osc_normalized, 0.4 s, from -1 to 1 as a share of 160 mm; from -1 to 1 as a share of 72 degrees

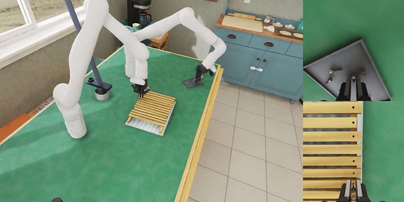R 277 49 85, 0 0 -100, -100 -7 0, 7. L 560 461 31, -32 -14 -94, 39 -92 0, 8. Camera 678 -801 889, -26 69 -67, 91 40 5

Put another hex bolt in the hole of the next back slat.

[0.000, 0.006, -0.024, 0.000, 0.000, 0.000, 0.82, 0.003, 0.000, -0.012, 0.000, 0.000, 0.000, 0.79]
